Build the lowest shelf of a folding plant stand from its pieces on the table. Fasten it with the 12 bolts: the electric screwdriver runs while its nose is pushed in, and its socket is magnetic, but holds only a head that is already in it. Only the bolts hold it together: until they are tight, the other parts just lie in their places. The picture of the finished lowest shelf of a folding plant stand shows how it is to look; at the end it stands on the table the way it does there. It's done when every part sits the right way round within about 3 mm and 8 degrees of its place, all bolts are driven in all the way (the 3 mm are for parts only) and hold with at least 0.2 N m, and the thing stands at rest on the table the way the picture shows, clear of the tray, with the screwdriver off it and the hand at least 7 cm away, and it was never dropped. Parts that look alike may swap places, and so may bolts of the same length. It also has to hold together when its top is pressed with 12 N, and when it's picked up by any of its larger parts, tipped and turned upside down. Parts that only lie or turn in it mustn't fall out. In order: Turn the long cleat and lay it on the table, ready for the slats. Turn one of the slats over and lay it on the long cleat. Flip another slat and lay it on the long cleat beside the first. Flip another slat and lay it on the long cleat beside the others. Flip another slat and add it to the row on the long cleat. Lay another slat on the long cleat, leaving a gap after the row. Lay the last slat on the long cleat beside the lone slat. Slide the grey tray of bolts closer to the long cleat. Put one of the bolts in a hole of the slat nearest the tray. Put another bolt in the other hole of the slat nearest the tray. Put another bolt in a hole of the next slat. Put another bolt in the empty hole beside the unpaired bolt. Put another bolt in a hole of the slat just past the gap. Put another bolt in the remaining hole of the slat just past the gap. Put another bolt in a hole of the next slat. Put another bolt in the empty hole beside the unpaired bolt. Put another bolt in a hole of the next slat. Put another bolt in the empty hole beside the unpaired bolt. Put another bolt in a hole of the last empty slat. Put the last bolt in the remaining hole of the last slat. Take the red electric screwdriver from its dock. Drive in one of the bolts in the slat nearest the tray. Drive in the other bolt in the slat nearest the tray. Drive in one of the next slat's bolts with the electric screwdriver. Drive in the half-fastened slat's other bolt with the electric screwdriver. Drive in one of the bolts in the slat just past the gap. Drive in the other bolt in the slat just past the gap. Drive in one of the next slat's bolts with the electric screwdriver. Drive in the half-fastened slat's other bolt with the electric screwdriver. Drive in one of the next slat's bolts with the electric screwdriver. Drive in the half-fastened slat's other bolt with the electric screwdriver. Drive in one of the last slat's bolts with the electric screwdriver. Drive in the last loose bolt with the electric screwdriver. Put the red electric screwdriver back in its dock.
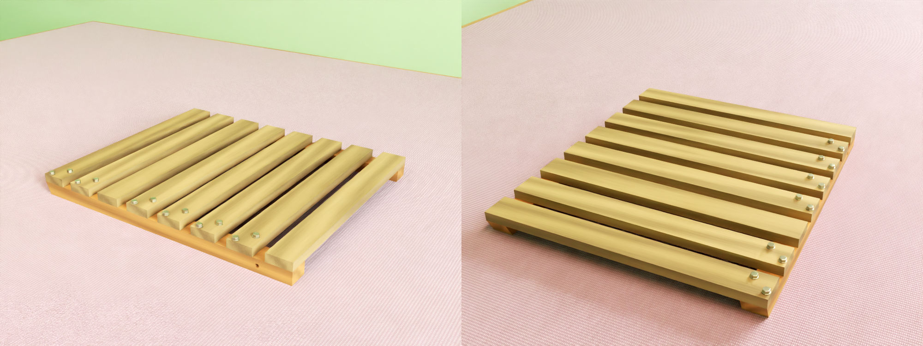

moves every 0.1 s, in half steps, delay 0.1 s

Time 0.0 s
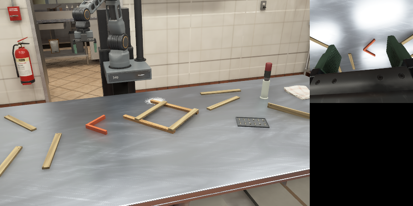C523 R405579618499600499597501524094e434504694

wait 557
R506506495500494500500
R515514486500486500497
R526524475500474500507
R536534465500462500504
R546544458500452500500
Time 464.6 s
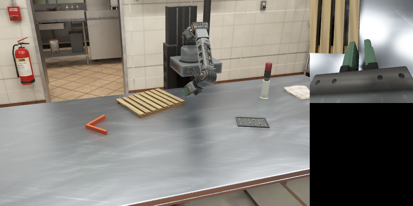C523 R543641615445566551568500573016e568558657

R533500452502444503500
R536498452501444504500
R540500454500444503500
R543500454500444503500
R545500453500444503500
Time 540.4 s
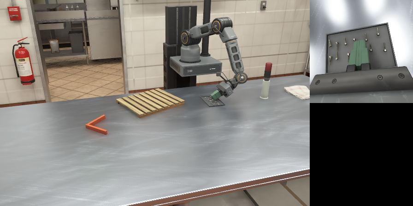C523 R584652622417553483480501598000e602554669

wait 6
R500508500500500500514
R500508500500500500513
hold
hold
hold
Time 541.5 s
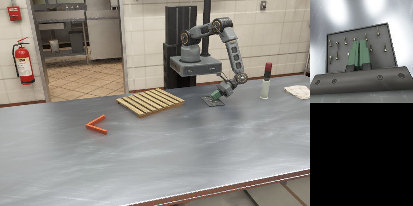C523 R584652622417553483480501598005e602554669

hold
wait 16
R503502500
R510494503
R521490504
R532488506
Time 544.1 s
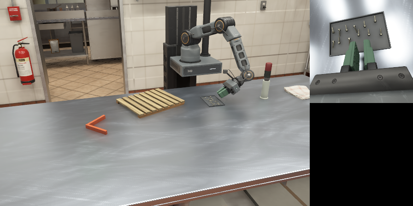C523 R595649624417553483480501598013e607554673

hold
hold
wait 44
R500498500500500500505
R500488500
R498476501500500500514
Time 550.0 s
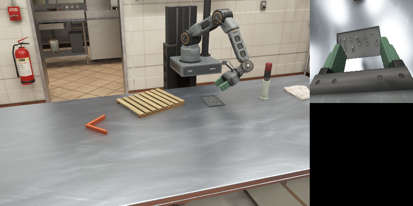C523 R592635626417553482480501598073e604543677

R491478502
R491478504501500502512
R491480504
R492480503
R494488502
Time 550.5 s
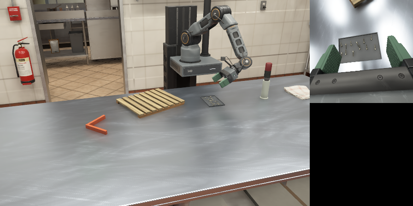C523 R590629627417553482480501598094e601538679

hold
hold
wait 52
R500504500500500500490
R500512497
R504518495500502500478
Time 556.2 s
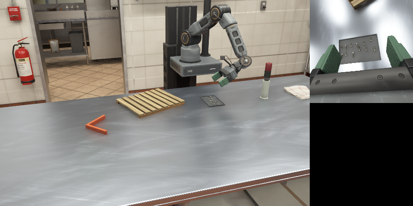C523 R589629627417553483480501598094e601537679

R504520495
R505522496500502500470
R506522495
R506522495500502500477
R506522495
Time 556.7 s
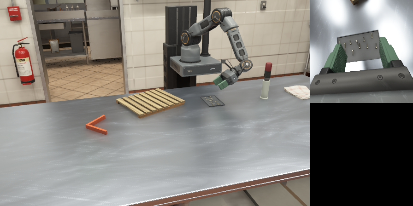C523 R590634626417553484481501598062e603542677

R506524495500500500483
R505524494499500498500
R505522494499502498485
R506522495
R506524495500502500486
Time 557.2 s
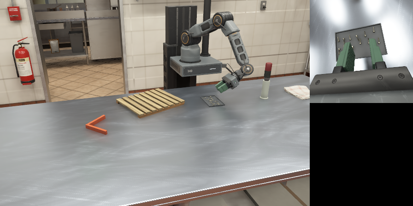C523 R592640624417553485483501599028e604547674

R504530495
R502532496
R502530499
R500522500
hold
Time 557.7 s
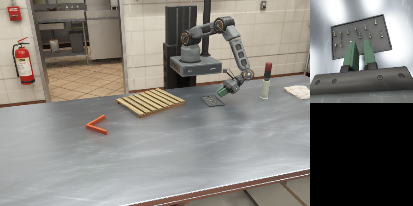C523 R593648623416553486484501599014e606554672

hold
hold
hold
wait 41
R494502499
R480504497
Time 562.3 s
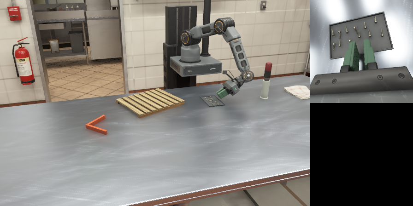C523 R593649623417553486484501599014e606555672

R465504494
R453504491
R454506492
R465508494
R478512497
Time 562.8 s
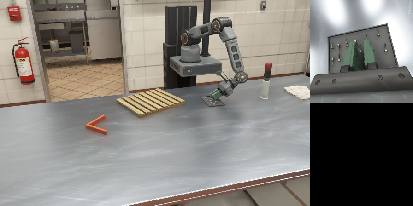C523 R583651622417553486484501599014e602554669

R489516499
R496514501
hold
R498514501502502499500
hold
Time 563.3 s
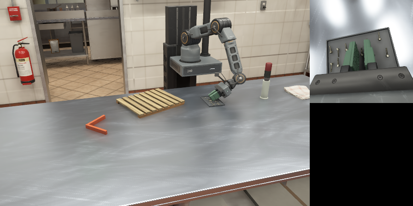C523 R581652621416553486484501599014e600555668

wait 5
R498514501500500497486
hold
hold
hold
hold
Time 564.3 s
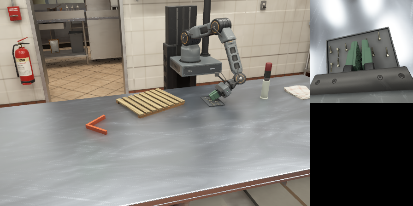C523 R581652621416553486485501599006e600555668

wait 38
R498508501
R500494500
R500472500
R497446500500502497500
R476444505503510490500
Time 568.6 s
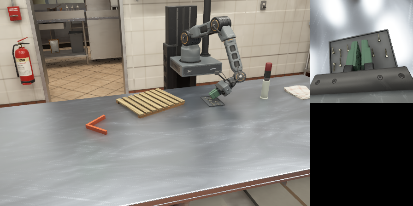C523 R581648621417554486484501599006e600552669

R439462512501522479500
R411480518501528472500
R399488519500532467500
R400492521500532467500
R401496525497532467500
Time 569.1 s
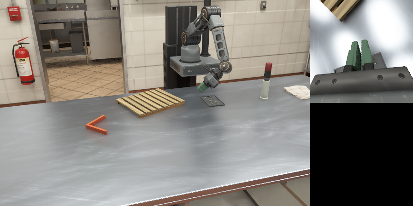C523 R564640625428569502504501600006e585537671

R404498529494532469500
R407500533491532469500
R412502537490532467500
R413502541488534469500
R415502547487534470500
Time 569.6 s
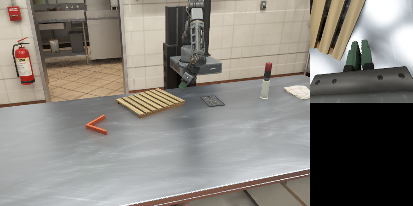C523 R536640634458590515537501593006e562528675

R419504555484534469500
R421504561481534469500
R424502566478534471500
R431500568478534474500
R432500570476534475500
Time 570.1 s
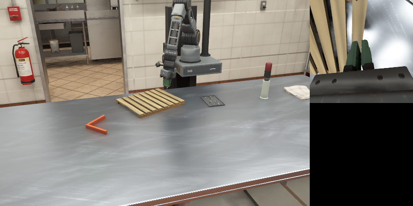C523 R514641649489599507565502576006e543521686

R436506567476534475500
R445514557477530480500
R462522539483520488500
R483528518492510493500
R497526502
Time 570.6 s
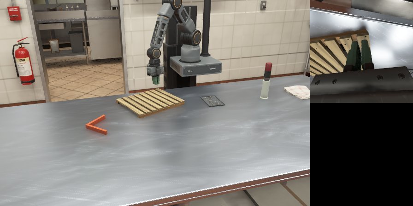C523 R500644664505599489583502556006e529520698

hold
hold
hold
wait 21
R502502499
R505508496
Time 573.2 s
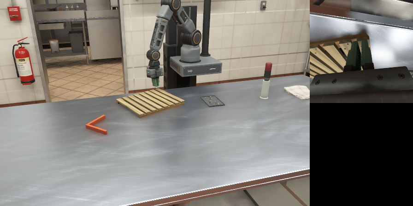C523 R500646664506599489583501556006e527522697

R507514492498498501500
R505514494
R502512499
R500510500
hold
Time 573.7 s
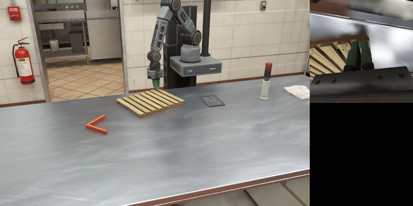C523 R501648663505599488582503557006e526523695

hold
R502510499
hold
R500510497
R502510499
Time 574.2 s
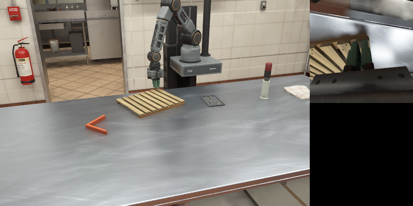C523 R501649663505599488582502557006e526523695

hold
R503510500
R502512499
R502512499495500494500
R503512500489500489500
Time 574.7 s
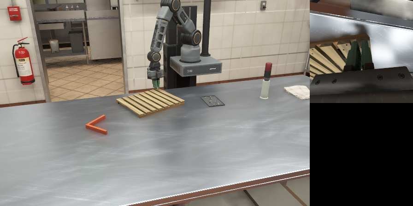C523 R501649662505599488582503557006e526524695

R502512503486500488500
R501512504484500489500
R501514504484500489500
R501514504487500490500
R501514504492500493500
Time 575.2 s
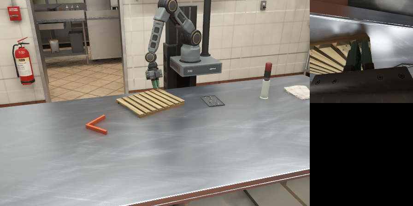C523 R501650663516595474583502556006e521525698

hold
hold
hold
hold
hold
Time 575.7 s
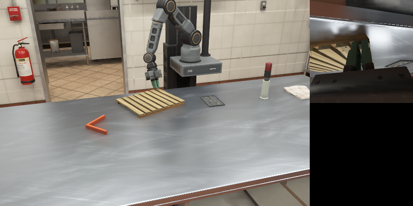C523 R501650663519593469583502556006e519526699

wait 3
R500504503504500502500
R502496503508500504500
R502490503519500511500
R502486499526500518500
R500488497525500519500
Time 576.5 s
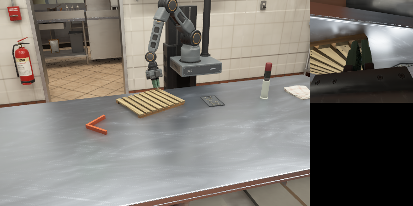C523 R501649663514597478583501556006e522525698

R499492498518500514500
R500496500510500507500
hold
R499500498
hold
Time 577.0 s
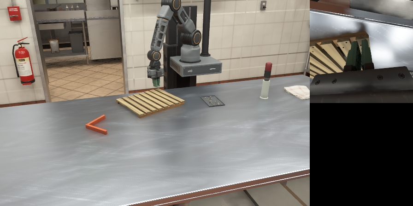C523 R501647663505599488582502557006e527522696

hold
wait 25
R501502502
R501506502
R500510503
R498510501
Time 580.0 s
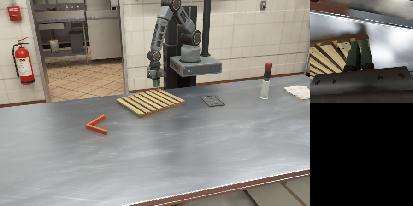C523 R501648663505599488582502557006e527523696

R500510500
R499506498
R497502500
R500502500
hold
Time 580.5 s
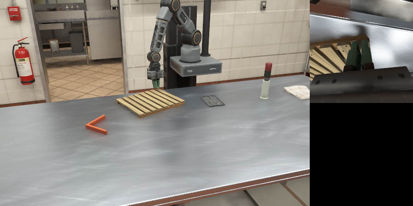C523 R501649663506599488582502557006e525524695

hold
R502502499
hold
R504504499
R503504498
R500504497
R503504498
R504504499
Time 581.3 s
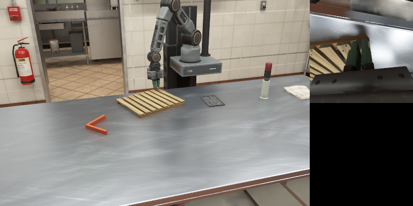C523 R501649663505599488582502557006e526524695

R503502500
R502502499
hold
R501504502499500498500
R502504503492500493500
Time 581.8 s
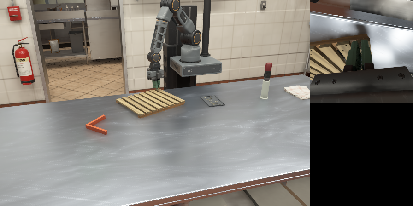C523 R501649662505599488582502557006e526524695

R501506504487500490500
R501506504485500487500
R500506503483500488500
R500506503483500488500
R500506503486500491500
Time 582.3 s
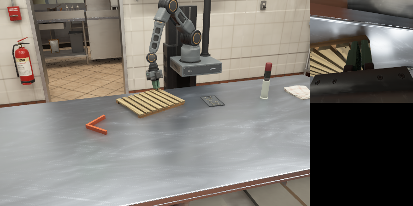C523 R501650663514596477582501557006e522525697

R500506503491500494500
hold
hold
hold
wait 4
R500502503503500500500
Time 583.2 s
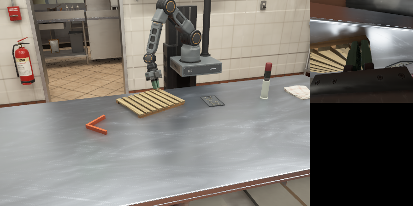C523 R501651663519593470583502556006e519527699

R500494503504500502500
R501486502509500506500
R501484502520500513500
R500486500526500518500
R500488497523500517500
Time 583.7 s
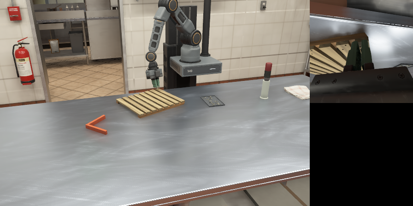C523 R501648663513597479583501556006e522524698

R499492498517500512500
hold
R500500500
hold
hold
hold
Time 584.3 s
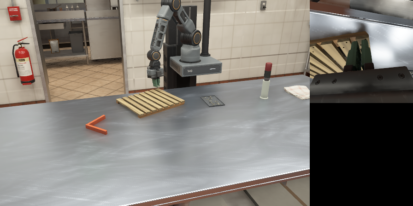C523 R501647663506599488582502557006e527522696

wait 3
R498492501
R496478505501498502500
R508470497506492505500
R532472470516482511500
R554482446522472519500
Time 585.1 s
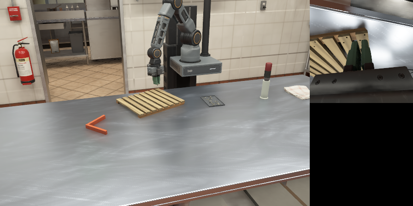C523 R501643663505599490581502559006e529520698

R566492434525466523500
R570496431525464526500
R576496432523464527500
R580496436520464530500
R582498442518464529500
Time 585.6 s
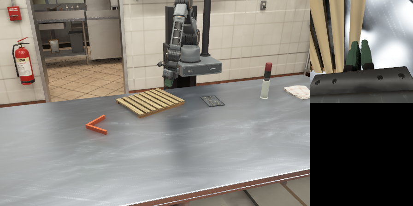C523 R522640644481597512556501583006e545521685

R584500445516464531500
R587502453514466532500
R591502458513466533500
R594500461510466533500
R594504465507466532500
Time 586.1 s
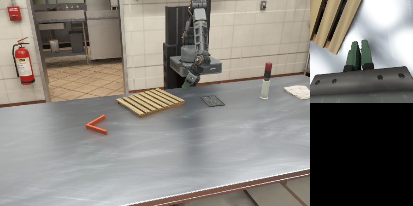C523 R545640631449585513526501597006e566528675

R596510471504466532500
R599516475504466532500
R600518479502468532500
R595518483500470530500
R584518488498472527500
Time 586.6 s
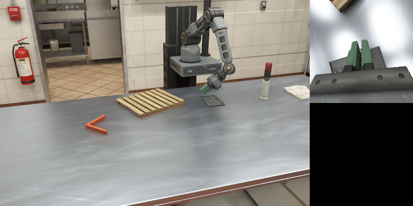C523 R572643624424565496495500600006e589540670

R565518493497478520500
R540518497497486512500
R520520497499492506500
R509522498
R503522500500500500500
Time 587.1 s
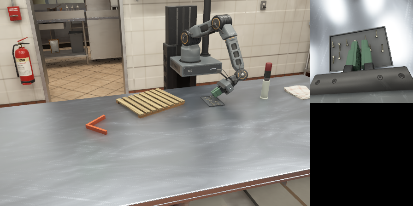C523 R585648623418554483480500598006e602550671

R500520500
R500516500
hold
R500502500
hold
hold
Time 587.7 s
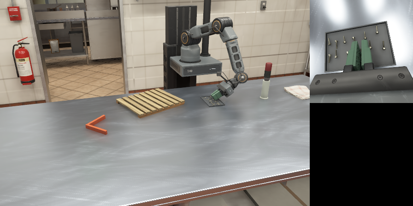C523 R585652623417554483480500598006e603554670

hold
R500502500500500500514
R500502500500500500507
hold
hold
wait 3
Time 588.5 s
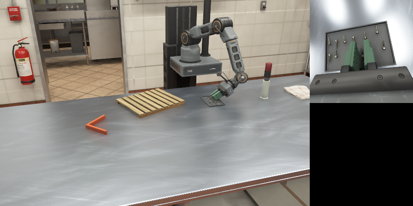C523 R585652623417554483480500598013e603554670

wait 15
R500500500
R506492501
R514486505
R526486508
R536490508
R540494507
R539496508
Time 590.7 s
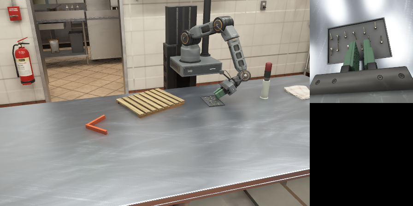C523 R590649624417554483480500598013e605553672

R530498507
R521498504
R511500501
R503500500
hold
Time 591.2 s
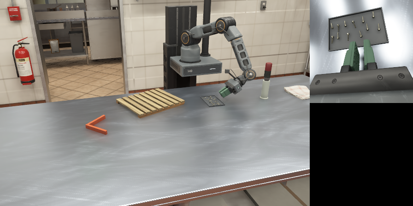C523 R597649625417554483480500598013e609554674

hold
hold
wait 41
R488500497500494500500
R471500492500486500500
R456502488500482500500
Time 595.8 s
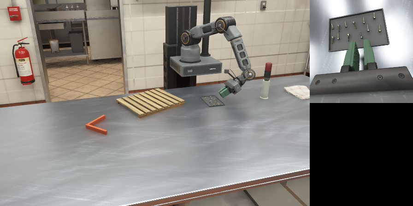C523 R595649625418554481477500597013e608553674

R450502488500478500500
R460506490500482500500
R474510495500488500500
R488514497500494500500
R496514498
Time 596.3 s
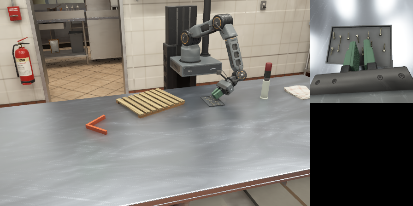C523 R586651623422554469463500593013e603549672

R500510500
hold
hold
R500502500500500500487
hold
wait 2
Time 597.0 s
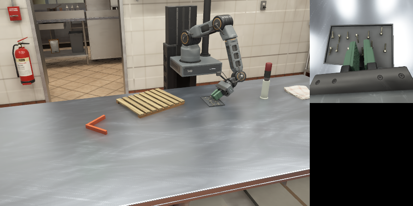C523 R586652622422554468463500593013e603551672

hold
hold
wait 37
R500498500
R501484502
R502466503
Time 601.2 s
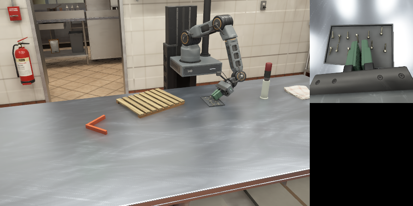C523 R586652622422554469463500593006e603551672

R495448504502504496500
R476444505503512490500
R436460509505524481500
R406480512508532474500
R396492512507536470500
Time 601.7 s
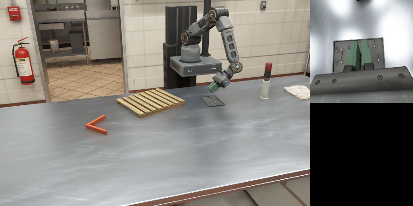C523 R577640624425563480474501597006e596539675

R400494514506538468500
R402496520503538468500
R399498527500538467500
R403500531497538467500
R407502536494540466500
